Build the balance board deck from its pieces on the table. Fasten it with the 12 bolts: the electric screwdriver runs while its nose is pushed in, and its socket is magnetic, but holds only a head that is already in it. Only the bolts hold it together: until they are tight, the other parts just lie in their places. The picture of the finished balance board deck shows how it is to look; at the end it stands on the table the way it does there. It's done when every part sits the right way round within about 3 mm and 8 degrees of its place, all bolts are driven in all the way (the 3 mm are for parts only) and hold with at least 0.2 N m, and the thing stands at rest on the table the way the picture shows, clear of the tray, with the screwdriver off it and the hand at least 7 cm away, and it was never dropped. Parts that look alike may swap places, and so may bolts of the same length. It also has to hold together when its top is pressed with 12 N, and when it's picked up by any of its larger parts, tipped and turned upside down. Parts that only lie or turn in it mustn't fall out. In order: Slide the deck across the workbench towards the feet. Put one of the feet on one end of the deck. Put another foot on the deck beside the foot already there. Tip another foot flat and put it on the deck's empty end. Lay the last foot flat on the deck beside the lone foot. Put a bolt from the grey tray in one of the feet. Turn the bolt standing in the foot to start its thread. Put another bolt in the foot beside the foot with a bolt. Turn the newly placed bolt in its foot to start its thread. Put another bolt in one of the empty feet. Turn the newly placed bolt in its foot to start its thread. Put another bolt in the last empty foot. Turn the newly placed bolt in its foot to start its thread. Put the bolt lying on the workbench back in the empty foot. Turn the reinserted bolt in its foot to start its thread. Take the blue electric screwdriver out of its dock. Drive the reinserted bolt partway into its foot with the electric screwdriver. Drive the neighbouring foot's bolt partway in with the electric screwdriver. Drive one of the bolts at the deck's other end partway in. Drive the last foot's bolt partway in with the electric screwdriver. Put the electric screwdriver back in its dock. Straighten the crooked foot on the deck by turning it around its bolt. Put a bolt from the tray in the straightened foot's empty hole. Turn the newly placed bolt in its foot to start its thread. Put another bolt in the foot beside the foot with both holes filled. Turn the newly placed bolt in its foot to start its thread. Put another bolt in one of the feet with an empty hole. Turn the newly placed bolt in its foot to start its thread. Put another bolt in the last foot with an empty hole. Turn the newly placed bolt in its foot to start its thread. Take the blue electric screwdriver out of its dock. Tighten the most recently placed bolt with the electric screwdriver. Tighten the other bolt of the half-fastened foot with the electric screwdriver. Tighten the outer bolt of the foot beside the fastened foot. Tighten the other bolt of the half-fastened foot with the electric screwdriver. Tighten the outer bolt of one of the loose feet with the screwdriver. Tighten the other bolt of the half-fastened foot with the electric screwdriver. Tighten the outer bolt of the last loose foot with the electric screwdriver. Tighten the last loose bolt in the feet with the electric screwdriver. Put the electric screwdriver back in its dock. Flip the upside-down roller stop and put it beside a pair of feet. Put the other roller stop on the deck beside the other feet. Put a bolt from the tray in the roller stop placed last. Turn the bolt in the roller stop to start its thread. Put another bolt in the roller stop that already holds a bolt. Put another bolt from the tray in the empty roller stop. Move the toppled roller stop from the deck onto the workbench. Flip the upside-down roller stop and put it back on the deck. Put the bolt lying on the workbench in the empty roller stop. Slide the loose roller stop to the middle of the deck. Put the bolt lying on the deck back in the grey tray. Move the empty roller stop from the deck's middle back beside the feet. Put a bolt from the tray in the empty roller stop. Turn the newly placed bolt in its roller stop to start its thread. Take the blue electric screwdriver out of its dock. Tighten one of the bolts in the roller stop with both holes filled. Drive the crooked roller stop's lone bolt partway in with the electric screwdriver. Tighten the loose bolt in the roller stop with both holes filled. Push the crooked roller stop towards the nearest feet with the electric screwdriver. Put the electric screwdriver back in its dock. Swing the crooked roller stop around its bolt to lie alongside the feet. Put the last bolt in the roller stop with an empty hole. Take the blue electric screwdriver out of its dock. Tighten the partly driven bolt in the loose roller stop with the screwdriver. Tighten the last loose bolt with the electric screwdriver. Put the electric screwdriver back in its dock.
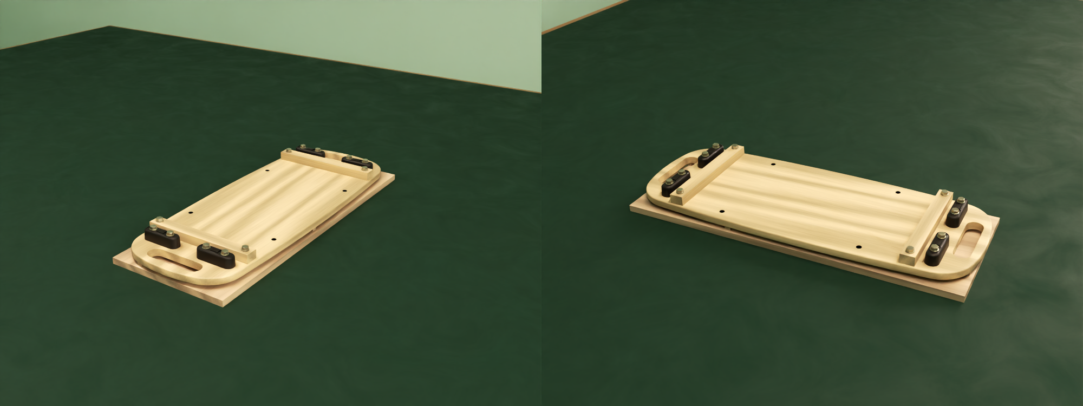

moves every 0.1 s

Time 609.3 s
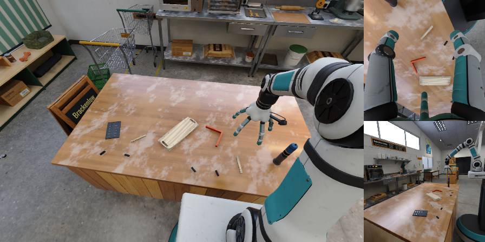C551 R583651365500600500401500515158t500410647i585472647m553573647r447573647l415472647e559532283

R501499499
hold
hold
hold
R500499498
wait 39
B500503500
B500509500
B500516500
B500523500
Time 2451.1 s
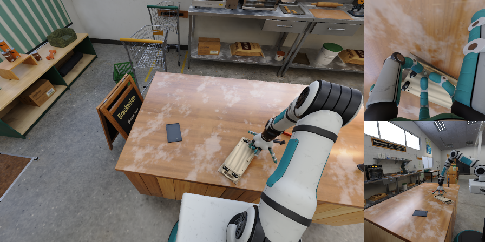C551 R614716369501600505410503456021t500481632i613463629m511515633r489515633l388463629e587567318

hold
hold
hold
hold
hold
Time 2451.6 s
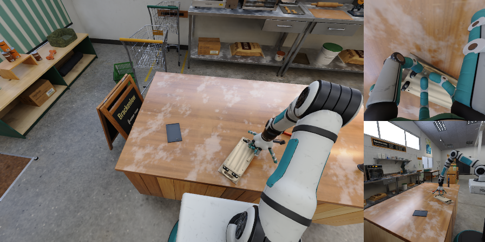C551 R614716369501600505410503456021t500481632i613463629m511515633r489515633l388463629e587567318

hold
hold
hold
hold
hold
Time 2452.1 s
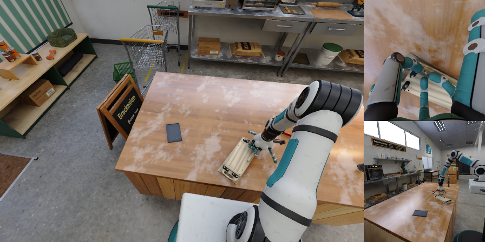C551 R614716369501600505410503456021t500481632i613463629m511515633r489515633l388463629e587567318

hold
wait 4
R500497499
R500496499
R500496499
R500494499499500500500
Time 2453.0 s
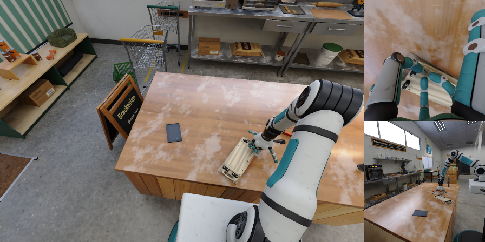C551 R614715368501600505410503456021t500481632i613463629m511515633r489515633l388463629e586566318

R500489499
R497485503500507500500t500497500m502502500r498503500
R493483509499519501500
R489483514498528501500
R487484516498531501500
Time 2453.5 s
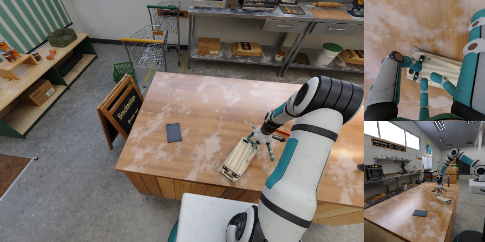C551 R610707373501600502401501485027t500479632i613463629m513517633r487517633l388463629e583563317

R489487513498527501500m500501500
R493491508498518501500
R496495503499510501500
R498497501
hold
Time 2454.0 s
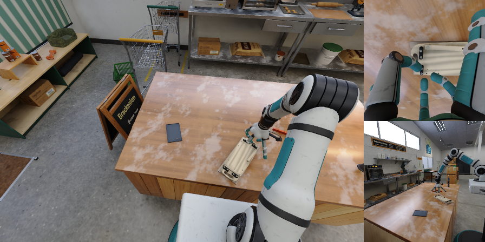C551 R608704376500600500400500509028t500478632i613463629m513518633r487518633l388463629e580562318

hold
hold
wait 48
R501490499500502500500
R502477500500504500500t500499501
R506472498500515500500t500496500m503503500r498503500
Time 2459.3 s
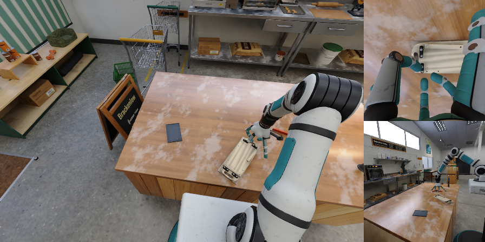C551 R608699376500600500401500512028t500478632i613463629m513518633r487518633l388463629e579559316

R511476496500529500500t500492500m505506500r496506500
R515480496500539500500t500490501m506508501r494509501
R516482496500543500500t500489505m507509505r493510505
R517482495500545500500t500491507m506508507r494508507
R517482494500546500500
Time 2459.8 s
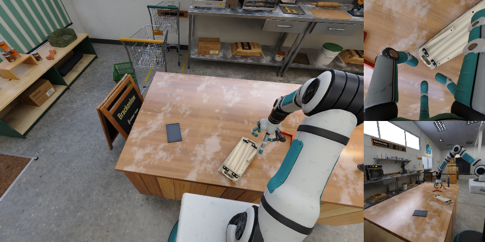C551 R615688375500600500432500573054t500465637i613463629m521528637r479528637l388463629e581554310

R517481495500545500500
R517480495500545500500t500498502
R517481495500545500500t500499500
R517482495499545500500
R518482495499545500500t500501499
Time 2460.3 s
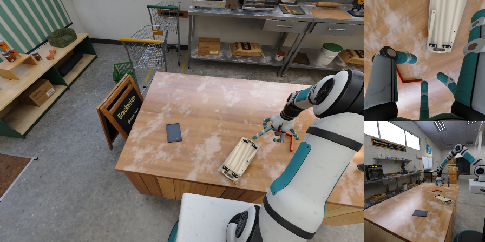C551 R625678372500600500510500599060t500462640i613463629m522530640r478531640l388463629e583551306

R517482495500545500500
R516481495500546499500
R517480496500546499500
R517481496500545500500
R517482495500545500500
